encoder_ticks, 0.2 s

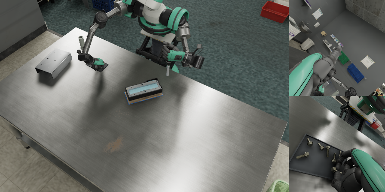R joints 109 17 -120 42 135 -103 -144, 580 -183 -3, 2 -1 -100, -96 27 -2, 0, tips 18 40 103, 22 55 105, 7 43 65, -10 40 59, -21 40 53. L joints 69 36 16 75 119 -96 43, 519 324 422, -39 -91 10, -91 37 -17, 0, tips 66 -95 79, 22 -43 75, 5 -41 74, -11 -38 72, -29 -43 73. Torso joints 134. Base. Camera 1542 853 1349, -53 -35 -77, -54 84 -1
3289,2245,684,2530,3585,879,407,0,18,40,103,22,55,105,7,43,65,-10,40,59,-21,40,53,2837,2458,2234,2896,3407,960,2541,0,66,-95,79,22,-43,75,5,-41,74,-11,-38,72,-29,-43,73,134,0,0,2048

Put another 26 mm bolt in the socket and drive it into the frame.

3285,2244,683,2526,3585,880,404,0,19,52,98,22,43,99,7,44,63,-10,41,57,-21,41,52,2842,2460,2231,2892,3405,958,2538,0,64,-96,79,22,-43,72,5,-42,69,-11,-39,68,-29,-43,72,133,0,0,2048
